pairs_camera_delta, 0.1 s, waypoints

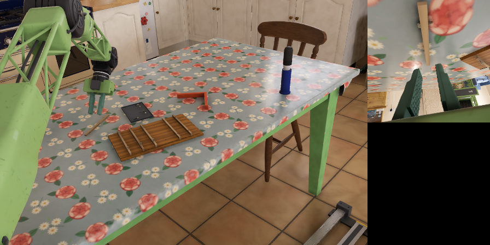R -349 -30 1276, -11 98 -18, 98 8 -17, 26. Base. Camera 633, -7 -86 -50

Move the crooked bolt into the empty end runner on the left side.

position x=+1 y=-4 z=+8 rotation rx=+5.3 ry=-11.6 rz=-3.6 | base forward=+0 left=+0 turn_left=+0.0
